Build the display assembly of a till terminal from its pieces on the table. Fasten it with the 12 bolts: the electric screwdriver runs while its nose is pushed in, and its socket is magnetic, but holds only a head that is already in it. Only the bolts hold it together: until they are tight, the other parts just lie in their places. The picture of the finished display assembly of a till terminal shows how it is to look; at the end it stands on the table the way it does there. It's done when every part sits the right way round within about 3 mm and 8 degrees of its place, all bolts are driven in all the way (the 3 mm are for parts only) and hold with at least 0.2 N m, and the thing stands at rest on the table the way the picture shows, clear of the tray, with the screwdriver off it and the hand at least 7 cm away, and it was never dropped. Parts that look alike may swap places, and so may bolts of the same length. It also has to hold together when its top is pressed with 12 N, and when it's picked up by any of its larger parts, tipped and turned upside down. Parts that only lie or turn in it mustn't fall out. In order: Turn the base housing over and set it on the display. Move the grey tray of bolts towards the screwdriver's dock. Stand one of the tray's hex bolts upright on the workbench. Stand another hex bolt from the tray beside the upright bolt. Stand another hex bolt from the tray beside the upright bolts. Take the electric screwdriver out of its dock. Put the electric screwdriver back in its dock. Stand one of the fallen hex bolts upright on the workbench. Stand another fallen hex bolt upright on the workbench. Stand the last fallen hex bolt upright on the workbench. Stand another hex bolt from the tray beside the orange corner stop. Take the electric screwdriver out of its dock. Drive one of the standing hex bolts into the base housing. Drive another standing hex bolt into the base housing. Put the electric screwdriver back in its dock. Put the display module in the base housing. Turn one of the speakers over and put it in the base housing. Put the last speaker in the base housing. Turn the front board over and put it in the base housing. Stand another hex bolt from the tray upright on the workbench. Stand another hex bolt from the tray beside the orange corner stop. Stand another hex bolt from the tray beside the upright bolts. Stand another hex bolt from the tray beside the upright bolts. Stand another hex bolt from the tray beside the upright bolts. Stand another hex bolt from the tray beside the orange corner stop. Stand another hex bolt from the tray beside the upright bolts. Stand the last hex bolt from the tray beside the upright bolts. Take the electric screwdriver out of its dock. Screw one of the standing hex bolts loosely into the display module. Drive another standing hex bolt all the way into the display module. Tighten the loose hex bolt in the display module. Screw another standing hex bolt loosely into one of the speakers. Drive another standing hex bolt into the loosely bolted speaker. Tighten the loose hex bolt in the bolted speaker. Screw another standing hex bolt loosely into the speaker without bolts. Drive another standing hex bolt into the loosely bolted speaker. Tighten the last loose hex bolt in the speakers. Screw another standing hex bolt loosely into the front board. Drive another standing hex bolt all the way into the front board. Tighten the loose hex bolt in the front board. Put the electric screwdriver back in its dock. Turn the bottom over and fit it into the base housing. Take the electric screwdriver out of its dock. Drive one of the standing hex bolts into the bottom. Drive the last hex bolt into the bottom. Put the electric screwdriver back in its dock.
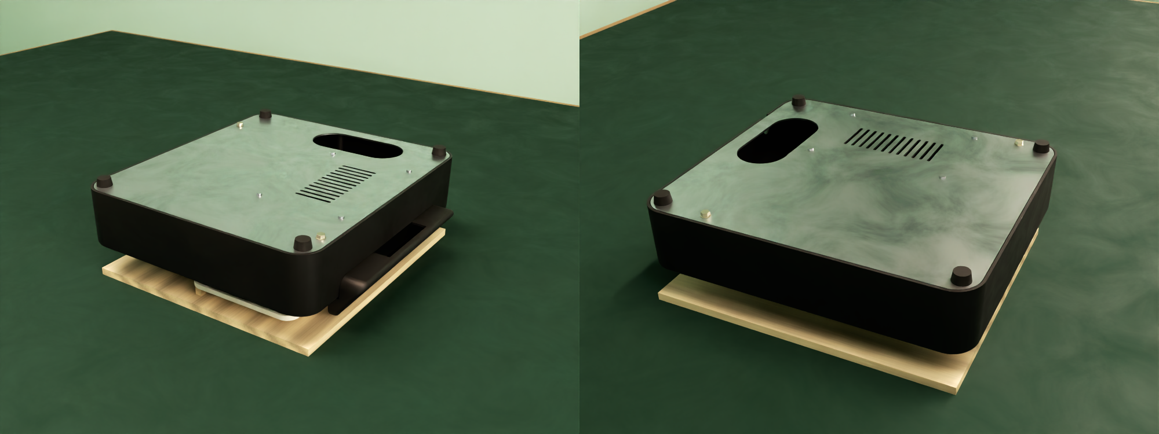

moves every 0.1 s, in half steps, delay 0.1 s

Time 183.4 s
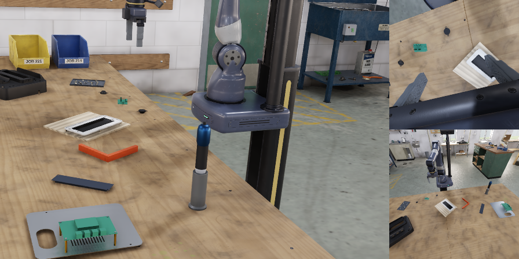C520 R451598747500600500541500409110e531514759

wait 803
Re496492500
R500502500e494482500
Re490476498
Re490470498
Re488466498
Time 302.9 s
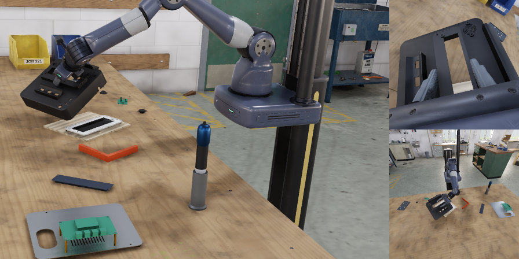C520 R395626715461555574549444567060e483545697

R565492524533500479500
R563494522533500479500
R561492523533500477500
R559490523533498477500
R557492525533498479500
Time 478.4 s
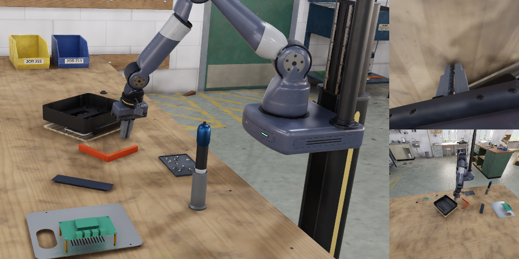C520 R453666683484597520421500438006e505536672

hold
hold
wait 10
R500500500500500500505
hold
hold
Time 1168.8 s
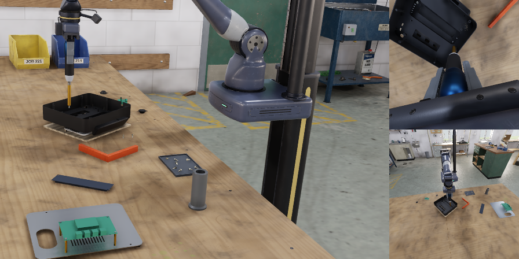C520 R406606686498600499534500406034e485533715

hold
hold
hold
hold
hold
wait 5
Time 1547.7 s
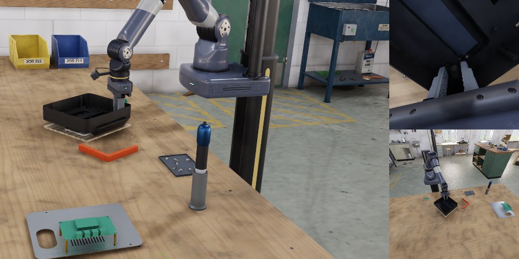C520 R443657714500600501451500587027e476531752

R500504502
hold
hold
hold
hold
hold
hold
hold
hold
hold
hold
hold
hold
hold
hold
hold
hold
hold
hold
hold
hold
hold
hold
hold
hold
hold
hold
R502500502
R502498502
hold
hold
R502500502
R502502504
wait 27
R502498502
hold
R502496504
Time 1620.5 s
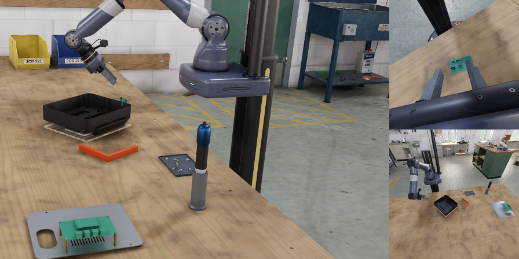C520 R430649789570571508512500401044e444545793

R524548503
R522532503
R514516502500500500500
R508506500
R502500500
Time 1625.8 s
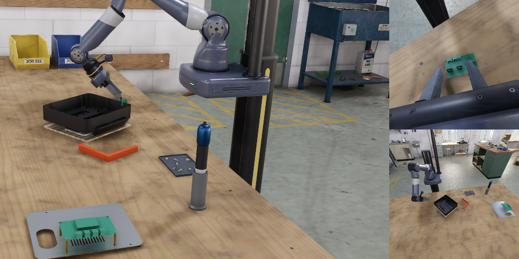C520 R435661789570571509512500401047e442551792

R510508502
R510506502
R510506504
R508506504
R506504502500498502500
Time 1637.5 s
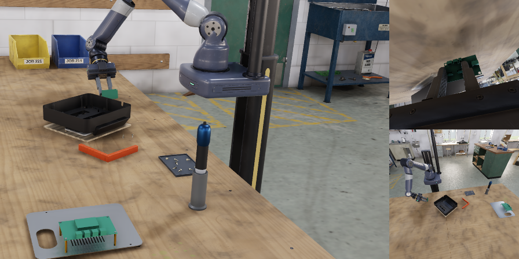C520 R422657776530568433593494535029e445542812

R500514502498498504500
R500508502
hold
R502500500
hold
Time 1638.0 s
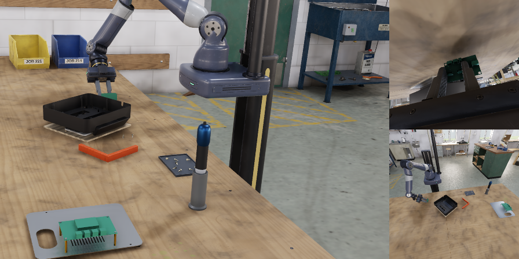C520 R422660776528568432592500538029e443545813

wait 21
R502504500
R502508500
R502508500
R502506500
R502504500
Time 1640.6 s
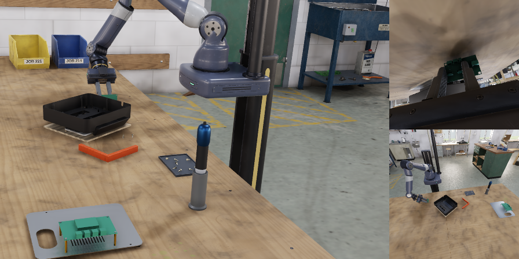C520 R422662775528568432592500538029e443546813

R502504500
R502504500
R502498500
hold
hold
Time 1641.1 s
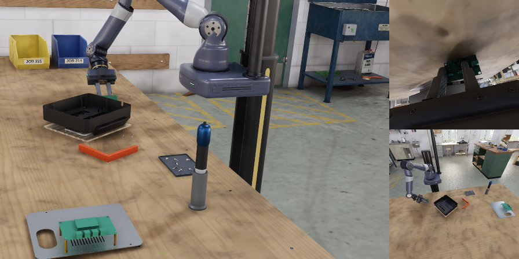C520 R422662775528567432592500538029e442547813

hold
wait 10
R500500500500500500515
R500500502500502500509
hold
R502498500
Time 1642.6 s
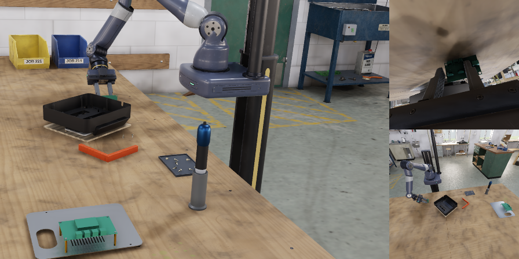C520 R422663775528568432593500538038e442547813

hold
hold
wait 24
R500496504
R498490510
R494482518
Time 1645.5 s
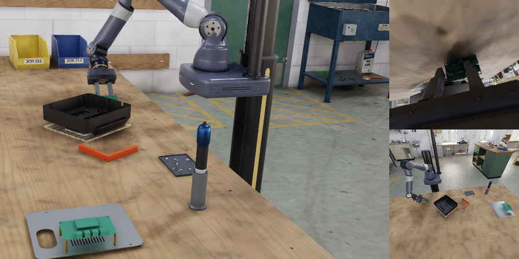C520 R422662776528568432593500537038e443546813

R491472522
R494458520
R496448516502498498503
R502448508510494496500
R510454498520492492506
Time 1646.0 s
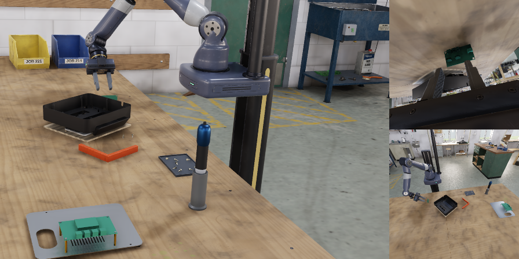C520 R420652781529568433592499538041e446540815

R518472488534490487500
R522488485544486485505
R524496483550486487500
R524500483554486491506
R522502481558488495500
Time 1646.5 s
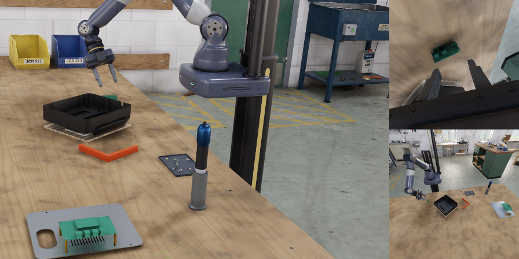C520 R425647777543584467586472543056e452532803

R520502480558488501506
R516500482556488507500
R514498482556490513506
R514498480555490521500
R512496480551490525506
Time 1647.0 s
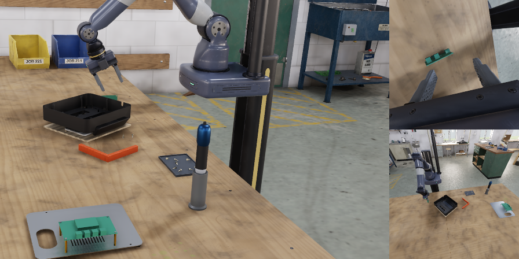C520 R429647772538590520585457531070e457530782

R508496480549488529500
R508498480545486535506
R507498478541484539500
R505496478537484543505
R503496478531482545500
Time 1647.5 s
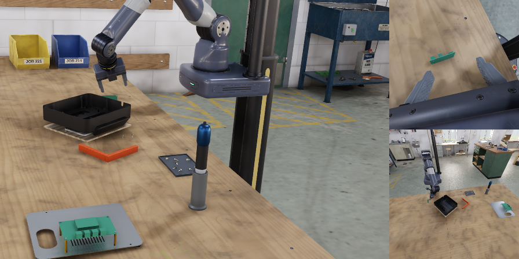C520 R431646766505579561593474526086e466531763

R504500480527480543503
R502508486519482536500
R502514494511486526500
R500516502506492516500
R498514508
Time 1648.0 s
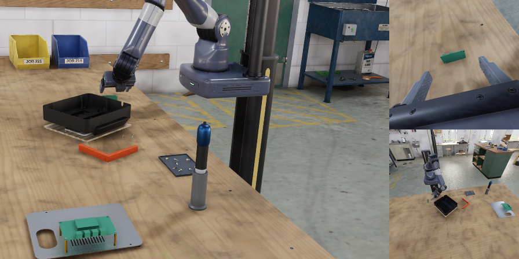C520 R432648761471562573592499538090e474536749

R498508506500500502500
R500502504
R502498502500500500500
hold
hold
hold
R500500502
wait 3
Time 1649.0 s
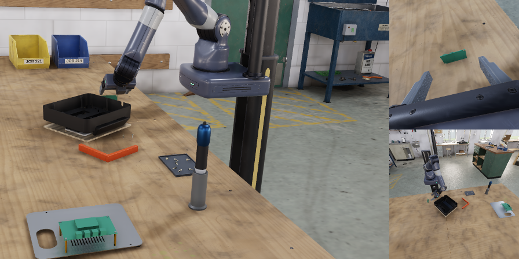C520 R431650762469561573592500538090e474538748

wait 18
R500500502500500500497
R498506510
R494514520500500500490
R487522534
R483530544500498500497
R483530542
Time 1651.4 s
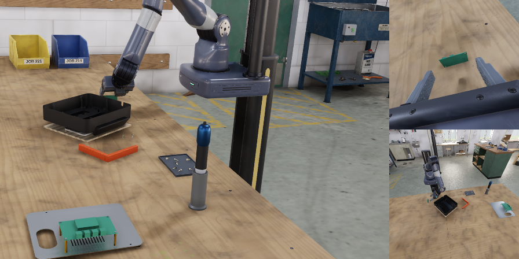C520 R429654767469561573592500538076e471540748

R487522532
R491516524
R494514518
R494510512
R496506508
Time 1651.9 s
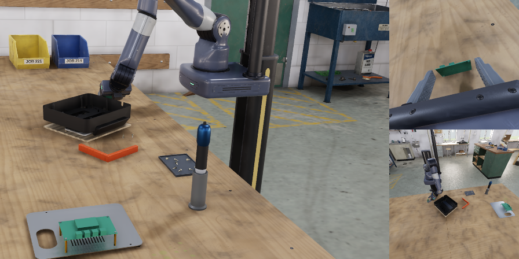C520 R426660774469561573592500539076e466544751

R500502506
hold
hold
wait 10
R500500502500500500493
hold
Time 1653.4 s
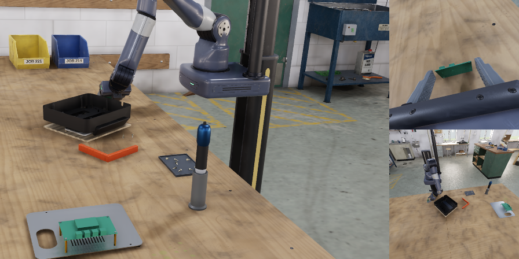C520 R426660775469561573592500539076e465545751

R500498502500500500493
R502498502500500500493
R502498502500500500493
hold
hold
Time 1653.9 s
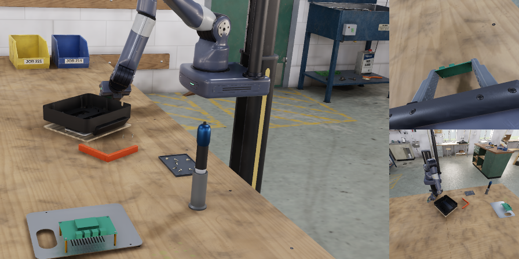C520 R426660775469561573592500539064e465545751

R500500502500500500493
R500500502500500500504
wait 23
R502496502
R502490502
R502478502498502500500
R504470504496504498500
R504470506492506492500
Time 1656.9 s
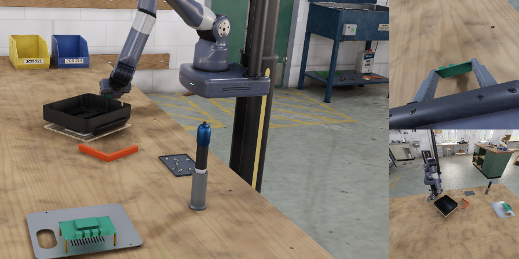C520 R426657775470561573592500538064e465543752

R504474506486510486500
R504484504478514479500
R504494502473516475500
R506500504467518475500
R506504504463518477500
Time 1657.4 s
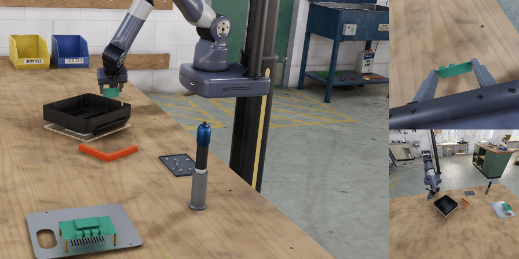C520 R427653776490578562595490528064e465534761

R506504502461516477500
R504504502460514479500
R504502502458514483500
R504500502456514487500
R502500502456514491500
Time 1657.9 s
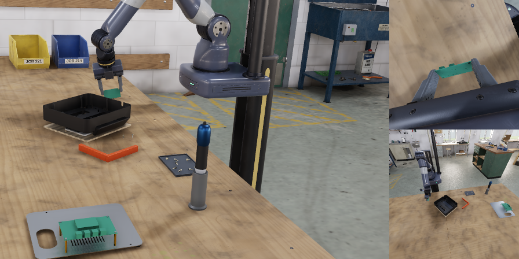C520 R428654776513595529596481520064e462527776

R500500502454514495500
R498500502456514501500
R496498502456516505500
R494500502458516509500
R494504504462516513500
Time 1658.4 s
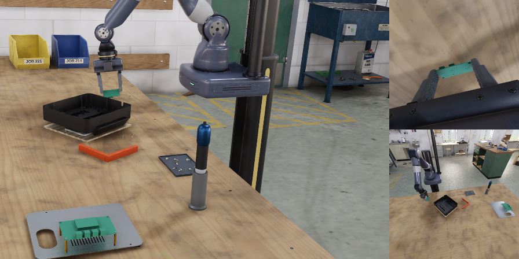C520 R427654776514598485598488514064e460524792

R494512504470514513500
R496520506478512513500
R498528504486506510500
R498530502494502504500
R500524500498502502500
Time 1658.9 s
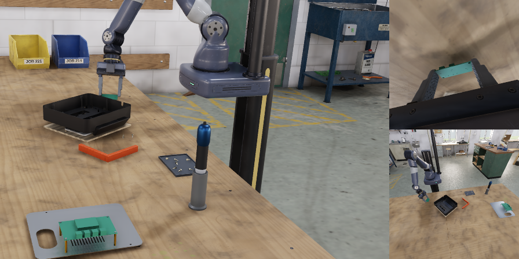C520 R426660777502593463600500505064e456526801

R500514500
R502506502
hold
hold
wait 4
R500500500
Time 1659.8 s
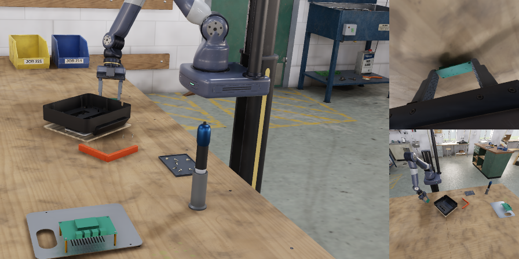C520 R425663777501593463600501504064e454529801

R500502500
R500504500
R500504500
R500504500
R502504500
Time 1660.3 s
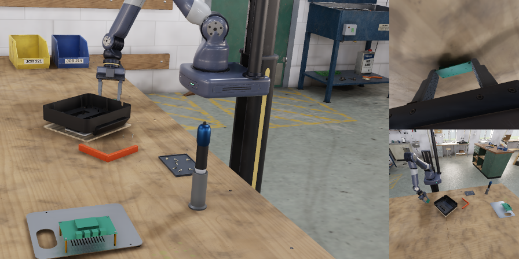C520 R425664777501593463600501504064e453530801

R502504502
R502504502
R502498500
hold
hold
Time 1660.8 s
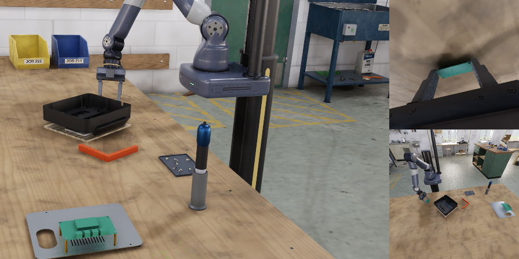C520 R425664777501593463600501504064e453530801

R500500502
hold
hold
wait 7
R502498500500500500514
R502498500500500500509
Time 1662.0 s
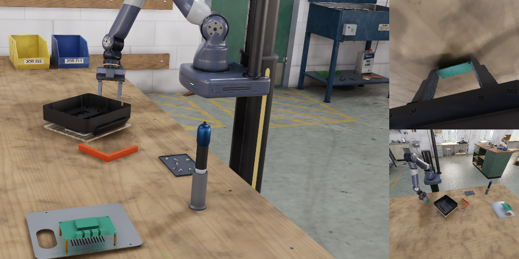C520 R425664777501593463600501504064e453530801

hold
hold
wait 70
R502492500
R502484500
R502472500500502498500
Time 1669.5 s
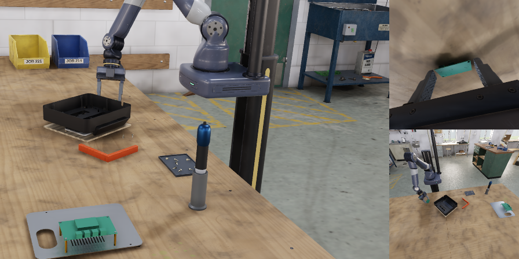C520 R425663777501593463600501504073e453530801

R504462500502506496500
R504462500504516492500
R504466498504528488500
R502478498506540482500
R500490498511548478500
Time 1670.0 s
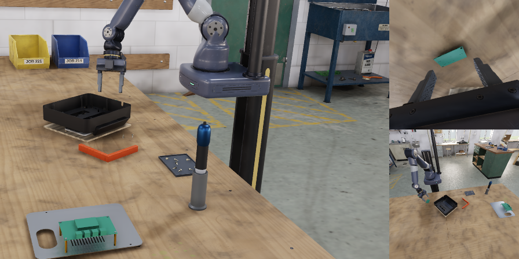C520 R426654777502594465599493488073e459523801

R500496498513554476500
R502498496513556478500
R502500498512556480500
R502502498514556480500
R502502498514558482500
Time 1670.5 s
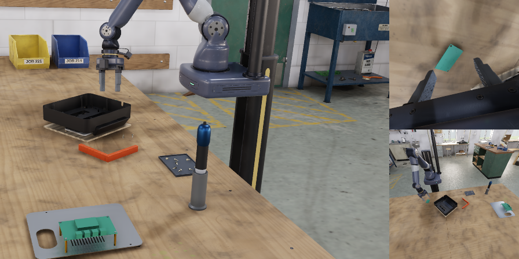C520 R426654776506596474577479439073e461522797

R502500498514558484500
R502498498516558486500
R502500498516558488504
R500500498516558490500
R500500498516558490500
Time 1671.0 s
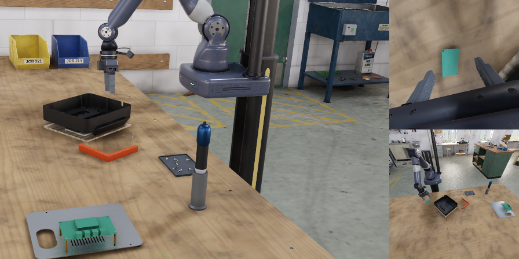C520 R426654775508599485530483406077e461522793

R500498498518560492500
R500498498518560496500
R500498498516558498500
R500500498516558498503
R500500500518558500500
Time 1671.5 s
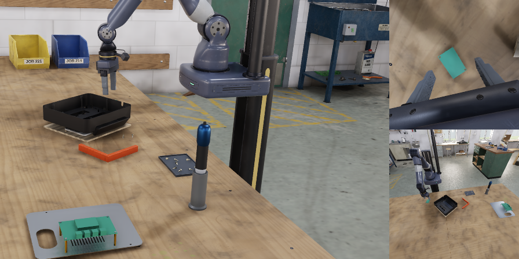C520 R426654774508600496474499403077e462522789

R500498500518558504496
R502498498516560506500
R502498498516560506500
R502498500516560508500
R500498500516560512500
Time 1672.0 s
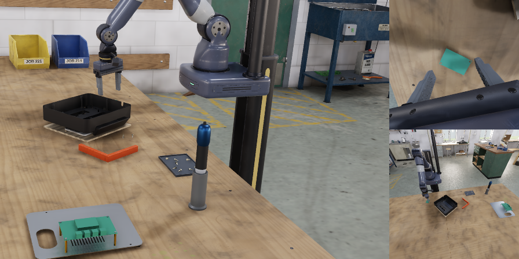C520 R426654774506600508430509429076e463523784

R500498498514558514500
R500500498514558514500
R502504500512554514500
R500510502510546514500
R500520504508534510500
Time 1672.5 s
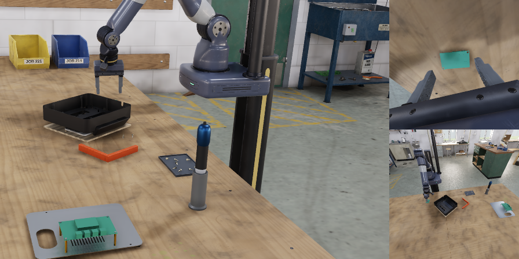C520 R426655773500598520402504481076e464523780

R500526506504522506500
R500524506502512504500
R498518506
R500510504
hold
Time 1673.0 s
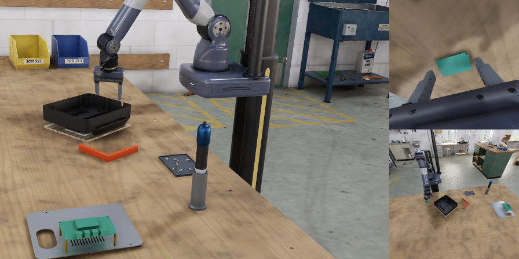C520 R425661774499597523400500496076e461528777

hold
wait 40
R500502502
R500506504500500500503
R500512506
R500516506500500502495
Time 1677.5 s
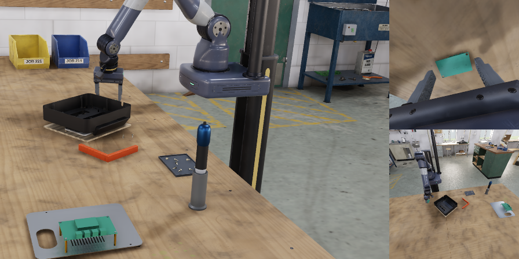C520 R425662775499597523400500496077e460529777

R502514504
R502510502
R502506502
hold
hold
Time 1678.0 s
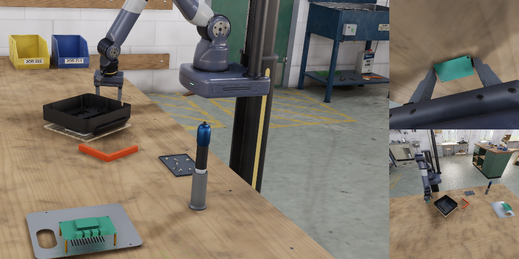C520 R425665775498597523400499496072e458531776

R500498500
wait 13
R502500502500500500460
R502500502500500500460
R500498500500500500460
R500498500500500500490
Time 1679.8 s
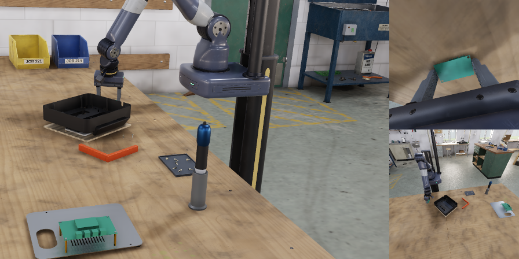C520 R425665775498597523400499496064e458531776

R502498502500500500490
R502500502500500500490
hold
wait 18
R500496502
R502492502
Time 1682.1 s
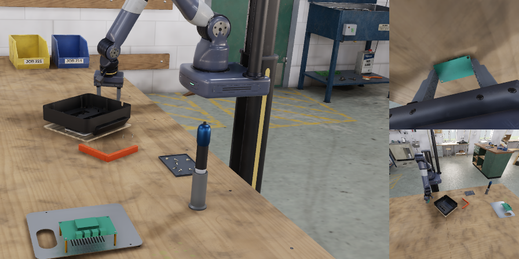C520 R425665775498597523400500496063e458531776

R502486502
R502476502
R502464502
R502450502
R500438498
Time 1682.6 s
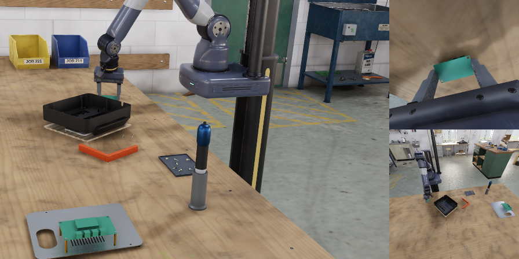C520 R425661776498597523400499495063e461527778

R500430488498504500500
R499434472496510502500
R495450452492518504500
R494470434490526504500
R492484416488534506500
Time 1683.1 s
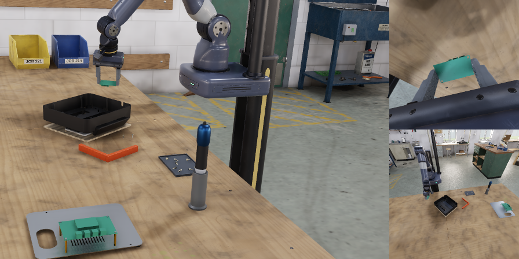C520 R425644769498598520400498503063e470518780

R492494406486540506500
R490498404484540504500
R488500406482538504500
R490502412484536502500
R492502426488528500500
